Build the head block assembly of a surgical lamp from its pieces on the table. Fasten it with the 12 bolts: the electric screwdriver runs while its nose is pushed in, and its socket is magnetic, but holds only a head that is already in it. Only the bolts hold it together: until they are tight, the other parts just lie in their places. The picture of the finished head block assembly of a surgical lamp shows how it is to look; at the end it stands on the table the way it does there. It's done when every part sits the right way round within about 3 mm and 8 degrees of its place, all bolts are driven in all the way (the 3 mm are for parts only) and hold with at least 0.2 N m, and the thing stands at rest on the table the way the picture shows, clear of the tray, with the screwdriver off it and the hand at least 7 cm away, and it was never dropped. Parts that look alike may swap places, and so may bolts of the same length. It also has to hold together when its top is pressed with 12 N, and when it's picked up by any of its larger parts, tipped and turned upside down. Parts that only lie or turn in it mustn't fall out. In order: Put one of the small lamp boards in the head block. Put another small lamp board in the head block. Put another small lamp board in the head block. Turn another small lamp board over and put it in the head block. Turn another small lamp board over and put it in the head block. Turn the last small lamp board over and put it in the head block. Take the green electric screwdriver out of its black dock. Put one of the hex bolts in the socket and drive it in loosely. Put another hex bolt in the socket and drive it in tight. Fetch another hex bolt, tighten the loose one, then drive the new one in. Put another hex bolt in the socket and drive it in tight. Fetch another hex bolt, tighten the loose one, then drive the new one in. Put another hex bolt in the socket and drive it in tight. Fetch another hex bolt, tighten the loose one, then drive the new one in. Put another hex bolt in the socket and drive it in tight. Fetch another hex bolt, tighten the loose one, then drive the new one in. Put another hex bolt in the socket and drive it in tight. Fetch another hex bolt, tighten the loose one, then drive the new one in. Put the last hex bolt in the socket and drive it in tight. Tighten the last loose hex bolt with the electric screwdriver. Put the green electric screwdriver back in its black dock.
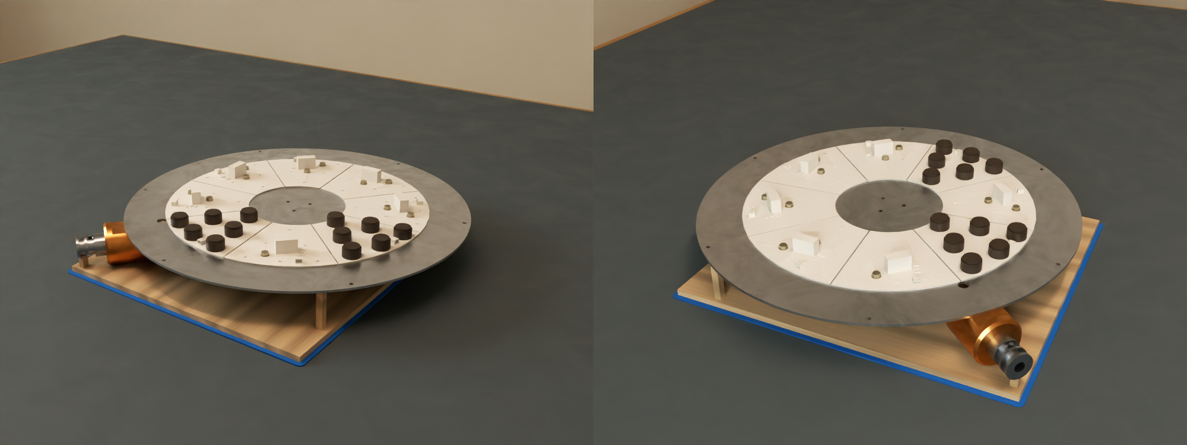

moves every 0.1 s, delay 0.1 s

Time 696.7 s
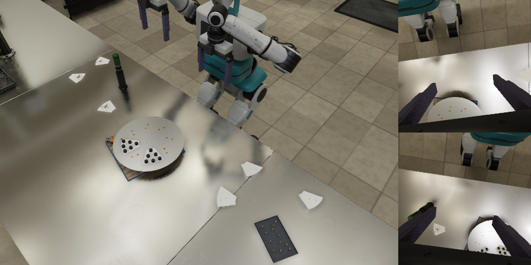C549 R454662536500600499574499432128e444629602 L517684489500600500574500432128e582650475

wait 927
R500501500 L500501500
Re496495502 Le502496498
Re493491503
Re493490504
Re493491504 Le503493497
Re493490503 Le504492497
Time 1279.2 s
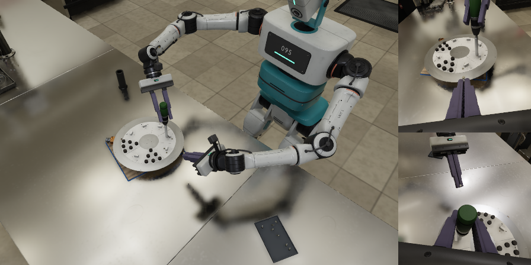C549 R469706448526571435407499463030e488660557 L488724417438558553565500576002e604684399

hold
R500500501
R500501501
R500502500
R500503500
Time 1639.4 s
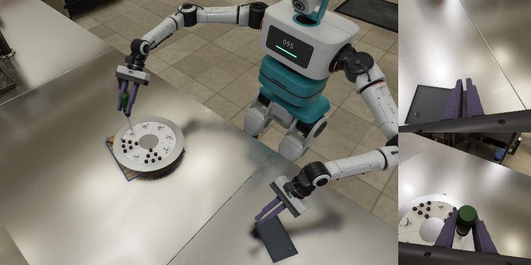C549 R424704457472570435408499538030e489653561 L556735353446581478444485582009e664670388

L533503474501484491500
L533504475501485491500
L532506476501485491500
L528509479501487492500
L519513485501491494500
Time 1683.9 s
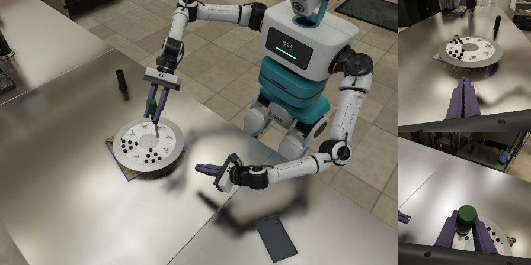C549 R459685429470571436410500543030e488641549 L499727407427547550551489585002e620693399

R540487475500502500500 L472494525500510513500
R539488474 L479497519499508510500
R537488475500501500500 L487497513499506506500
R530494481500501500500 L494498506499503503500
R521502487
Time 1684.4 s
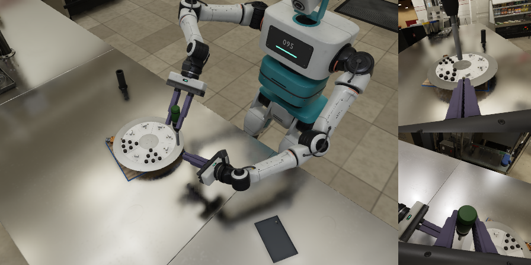C549 R480679415468571437411500545030e491635533 L488724418428533561565500576002e604691409

R511510493499500500500 L500500500
R504513497
R500509500
hold
hold
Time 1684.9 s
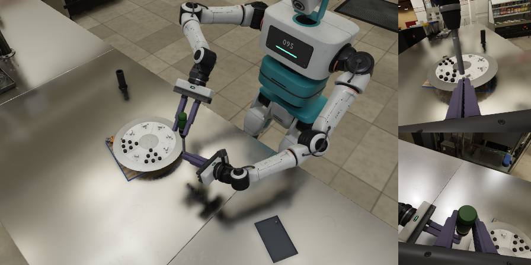C549 R484684412468571437411500546030e492637529 L487724418428533561565500576002e603691409

hold
R500499500
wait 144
R500500501500502500500
R498501502500508500500
R497502503500514500500
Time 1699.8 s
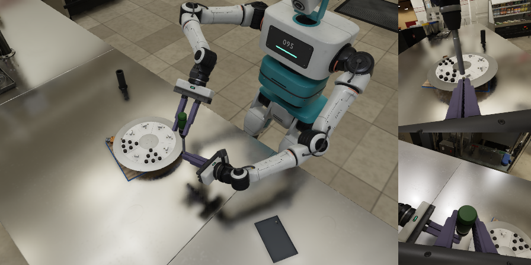C549 R484684412466571438412500548030e492637529 L487724418428533561565500576002e603691409

R497503503500517500500
R497503503500518500500
R497503503500518500500
R498503502500516500500
R499503501500509500500
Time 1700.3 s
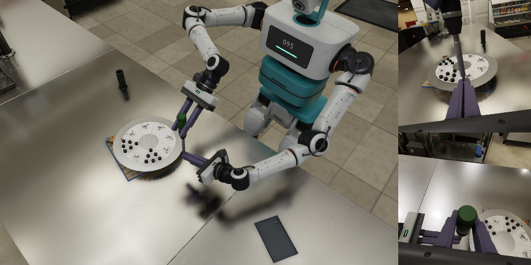C549 R482686414448571452432500574030e496636520 L487724418428533561565500576002e603691409

hold
R500501501
R501500501
R501500501
R500500501 L500499500
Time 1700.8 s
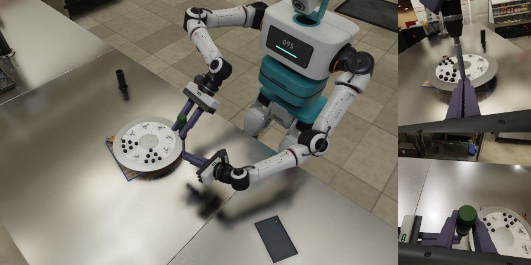C549 R482687414446571455436500577030e497636517 L487724418428533561565500576002e603691409

hold
R500500500501499500500
R501501499501494500500e497497506
R502500498500489500500
R502500499500486500500
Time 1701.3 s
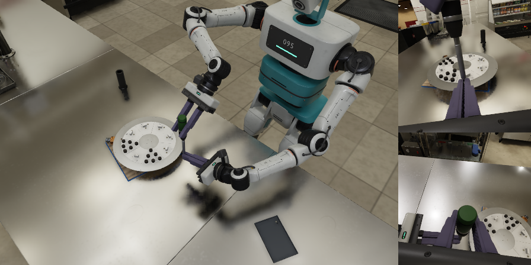C549 R482687414449571451431500573030e496636518 L487724418428534561565500576002e603691409

R503501498500486500500
R503500498500487500500
R503499498500487500500
R503499499500486500500
R502500499500487500500
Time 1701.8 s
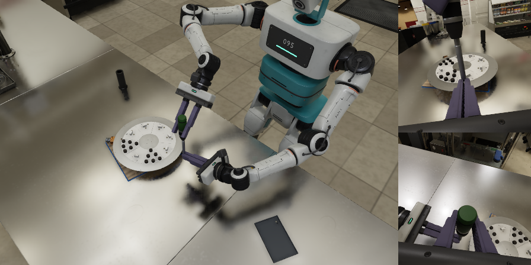C549 R484687413463571440415500552030e493637526 L487724418428533561565500576002e603690409

R501500499500493500500
hold
hold
hold
hold
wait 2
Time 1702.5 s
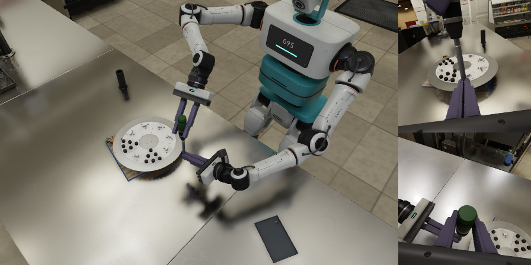C549 R484687412469571437410500545030e492638530 L487724418428533561565500576001e603690409

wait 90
L500500500500500500515
hold
hold
hold
L501500500
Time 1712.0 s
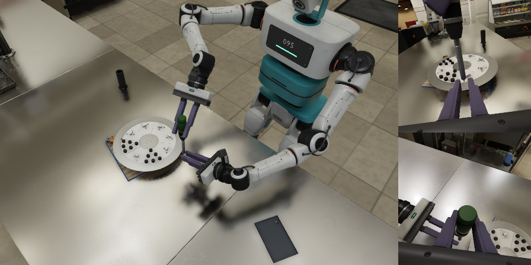C549 R484687412468571437410500545030e492638530 L487724418428533561565500576016e603690409

R500494501 L505500496
R497489501 L511500491500499499500
R486492504 L518500486500496496500
R472500507 L523503482500493492500
R461507509 L525505481500491490500
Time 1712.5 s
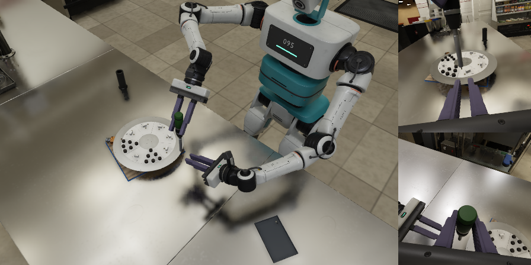C549 R480685413468571437410500545030e491637531 L493724413427537558561497579016e609692406

R455509510 L526506481501489488500
R454510511 L527506481501488487500
R455510511 L527506481500488487500
R454510511 L527506480500489487500
R454510510 L527506480501489487500
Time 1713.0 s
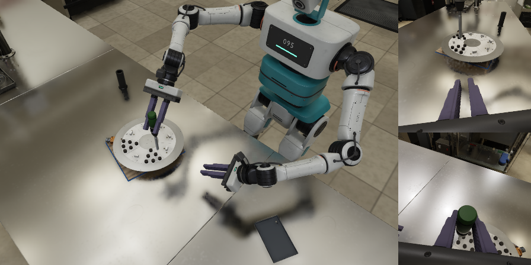C549 R455690419469571437410500544030e489643537 L508728402427554541540485590016e628691398

R458511509 L528506480500488486500
R463512508 L528506481500488486500e519490490
R474514506e501507494 L528505481501488487500
R485517504500501501500 L529506481501489487500e514489492
R494516502e501506498 L529505481500489487500
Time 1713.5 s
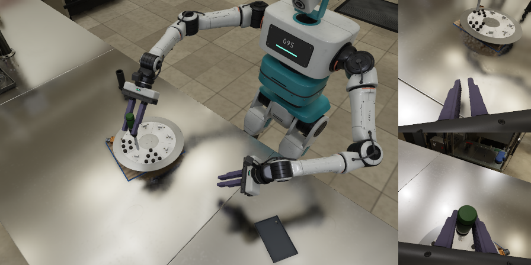C549 R435698424469571437410500544030e490648535 L523730391435572526514478597016e639684392

R498517501 L529506481500488486500e510491493
R500508500e500502499 L529504480500488486500
L530507481500488486500
L529504480500488487500
L530506482500489486500
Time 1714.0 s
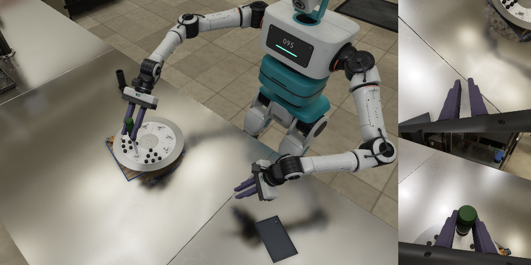C549 R434704424468570437411500545030e490651534 L540734380452587512486478596016e645677388

L529504481500488486500
L530505482500488487500
L531505482500488487500
L531505482500488486500
L530505482500488486500
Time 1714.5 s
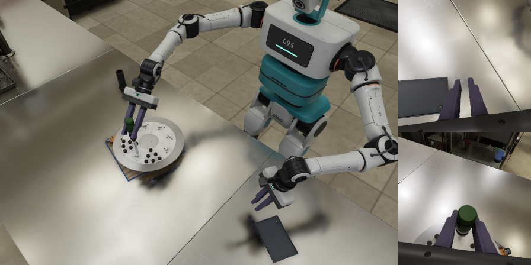C549 R434704424468571437411500545030e490651534 L556737369473596504459485590016e647673387

L530505483500489487500
L528505484500489488500
L525507485500490488500
L518512490500493491500
L511514494500496495500
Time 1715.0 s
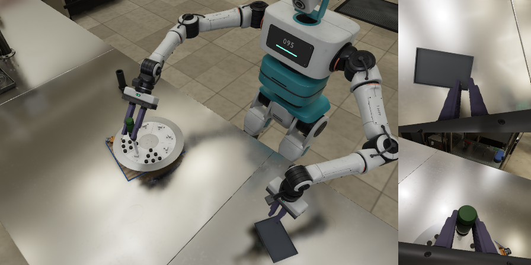C549 R434704424468571437411500545030e490651534 L571740360496600501439497579016e644671386

L506516497500498497500
L501517499
L500512501
hold
L500500500
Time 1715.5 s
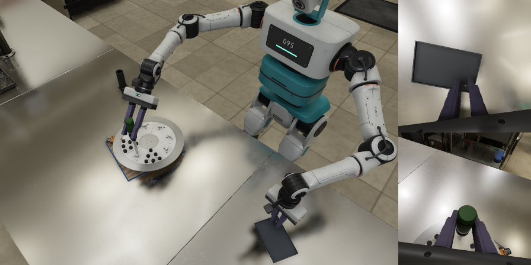C549 R434704424468571437411500545030e490651534 L573748359500600501437499578016e643674387

hold
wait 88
R500500500 L500502499
R500501500 L500504499
R500502500 L501506499
R499502500 L501506500500500500484
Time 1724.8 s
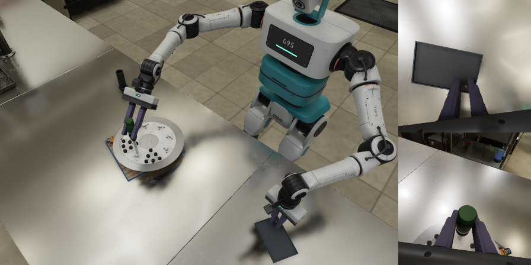C549 R434704424468571437411500545030e490651534 L573749359500600501437499578016e642674387

R500501500 L500504500
R501500500
hold
R500500501
hold
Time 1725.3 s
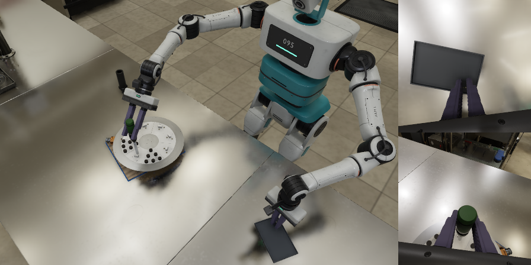C549 R434705424468571437411500545030e490652534 L573750358500600501437499578010e642674387

R499500500
hold
R500501499
R500502500
R500502500
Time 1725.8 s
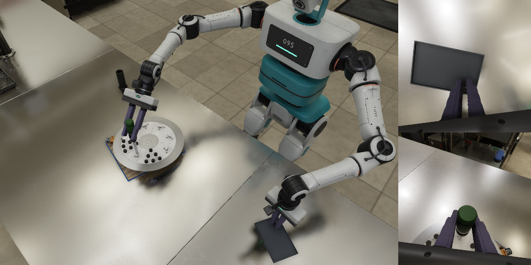C549 R434706424468571437411500545030e490652534 L573750358500600500437499578010e642674387

R500502500
R500501500
hold
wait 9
L500499501
R500503500 L499494501500501500500
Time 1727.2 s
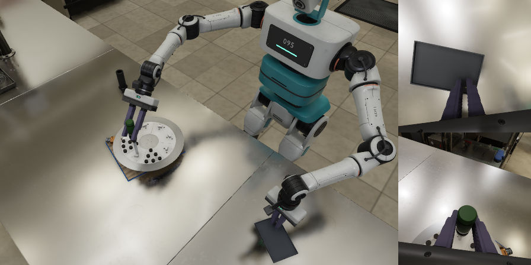C549 R434706424468571437411500545030e490652534 L573750359500600501437499578010e642674387

R500504500 L498490499500504500500
R500506500 L496493498500509500500
R500506500 L495497497500512500500
R500506500 L495500497500513500500
R500506500 L496501497500512500500
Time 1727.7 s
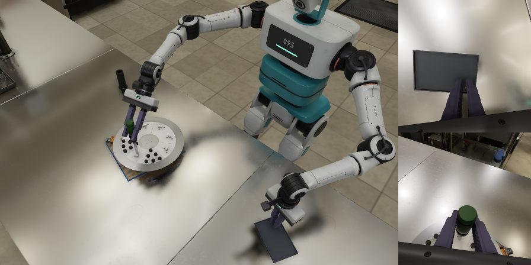C549 R434707424468570437411500545030e490653534 L572747358499600501449499586010e641673387

L497503498500508500500
L497506499500504500500
R500506500 L498508500500502500500
L499508500500501500515
L500504500500500500504
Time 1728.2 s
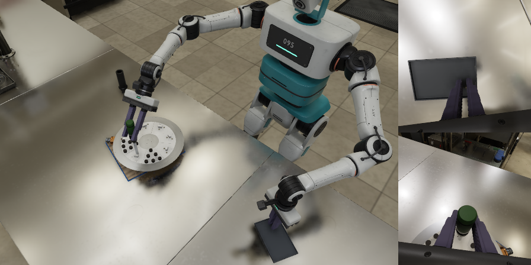C549 R434707424468570437411500545030e490653534 L571750357500600501459499591010e639674387

hold
hold
L500501499
hold
R500506500 L500498500
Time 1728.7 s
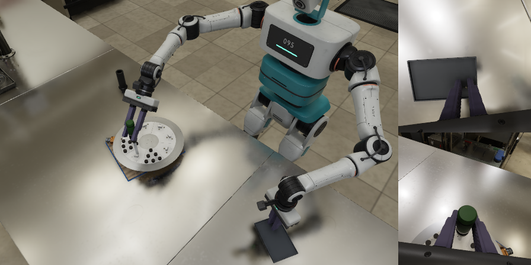C549 R434707424468570437411500545030e490653534 L571750357499600501459499591014e639674387

L500493500500501500500
R500505500 L499491500499505500500
R500502500 L500494499499510499500
R500501500 L501498499500514498500
R500500500 L501500499500517499500
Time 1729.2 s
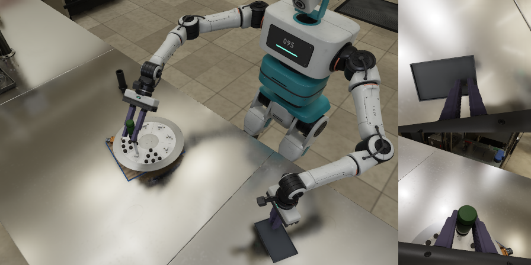C549 R434707424468570437411499545030e490653534 L571747357500600500469500595014e640673386

R500499500 L501501500500518499500
L502500500500518498500
L501500499500518498500
L501500499499518499500
L502500499499518499500
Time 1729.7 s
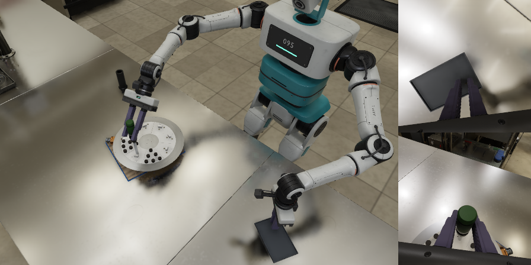C549 R434707424468570437411500545030e490653534 L572747357503600499503501600014e639672386

L502500499500517499500
L501500499500517499500
L502500499500518499500
L502500499500518499500
L501500499499517499500
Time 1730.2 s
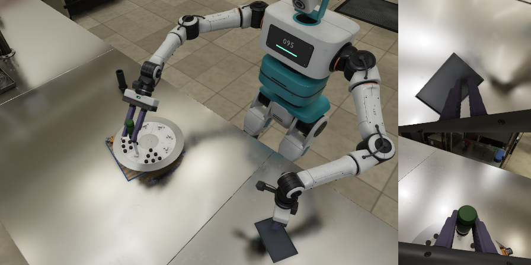C549 R434707424468570437411500545030e490653534 L572747356504600497537501593014e639671386

L501500499499517499500
L501500499500518498500
L501500499500518498500
L501500500500518499500
L502500499499518499500
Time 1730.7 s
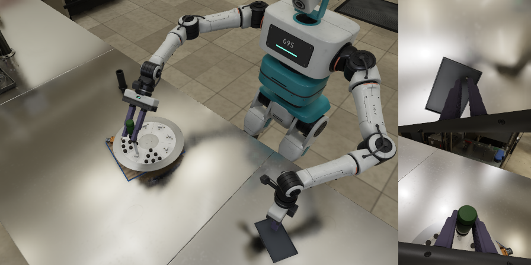C549 R434707424468571437411500545030e490653534 L573747356505600494567501575014e639670385

L501500499499517499500
L501500499500517499500
L501500500500516499500
L501501500500514499500
L501500499500510499500
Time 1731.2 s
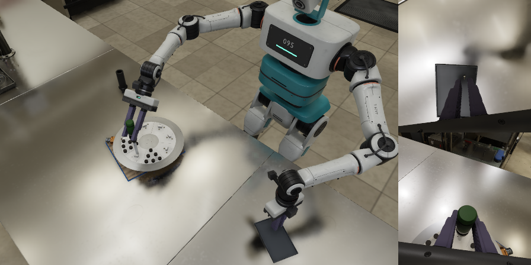C549 R434707424468571437411500545030e490653534 L574747355505600492587500549014e641669385

L501500499500506500500
L500500500
hold
hold
hold
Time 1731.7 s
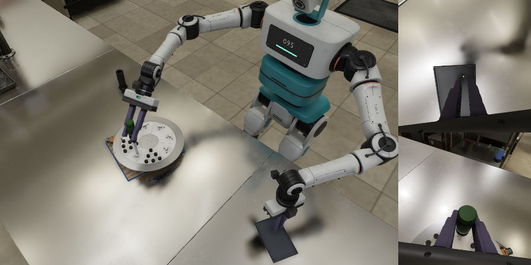C549 R434707424468571437411500545030e490653534 L574747355504600491591500542014e642669385

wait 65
L500503501
L500505501
L500506501
L500506500
L500504500
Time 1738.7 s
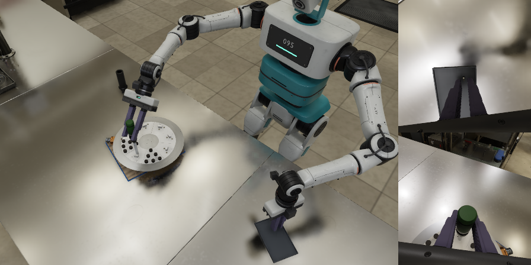C549 R434707424468571437411500545030e490653534 L574750355504600491591500542014e641669385

hold
L500501500500500500486
hold
hold
hold
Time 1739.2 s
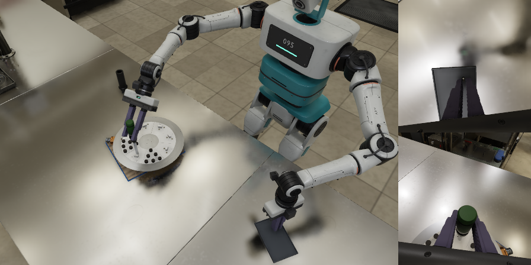C549 R434707424468570437411500545030e490653534 L574750355504600491591500542001e641670385

hold
hold
hold
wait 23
L500497500
L500490500
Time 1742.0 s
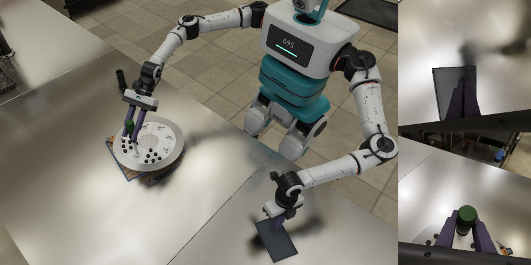C549 R434707424468570437411500545030e490653534 L574750355504600491591500542002e641670385

L496482503501500501500
L488478509504499503500
L478480516508497506500
L469486523511496508500
L464491527513495510500
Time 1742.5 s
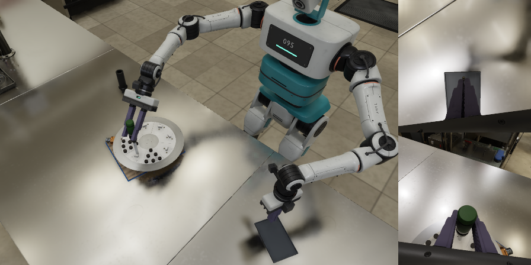C549 R434707424468571437411500545030e490653534 L566740361498600500589502545002e640667385

L461493529513495511500
L460495529514495511500
L460494529514495511500
L459493529514495512500
L460493529514495512500
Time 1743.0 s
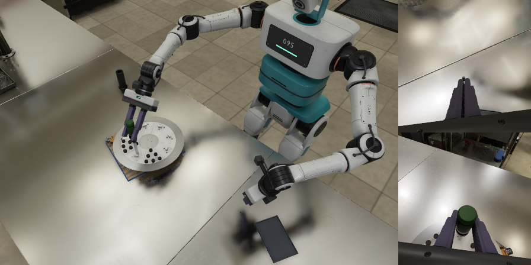C549 R434707424468571437411500545030e490653534 L545736377477594525584506554002e632671387

R500496500 L460492529514495511500
R500488500 L459492528513495511500
R504478500 L460492528513495512500
R511469498 L461492529514495512500
R522469495 L460491528514495511500
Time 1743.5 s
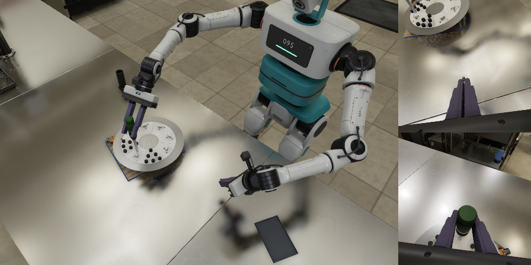C549 R435700424468571437411500545030e490650535 L522732393456577545577507564002e623677391

R534475492 L459491528513495511500
R543480491 L460491527513495512500
R547481490 L461491527514495512500
R547482489 L462491526514495511500
R547482488 L463492524513495510500
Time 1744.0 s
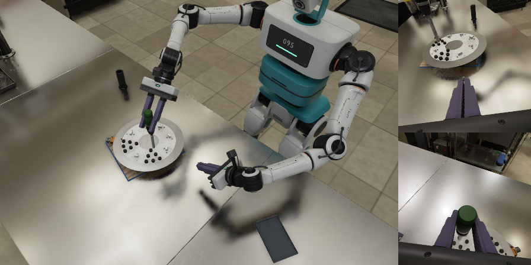C549 R456687419467570437411499545030e489642537 L500727409437552558570503572002e613685399

R547482488501501499500e505484488 L469492520510495509500
R547482489 L478495515507497507500
R542486490500500500500 L487497508505498504500
R531495493 L494498503
R519504496
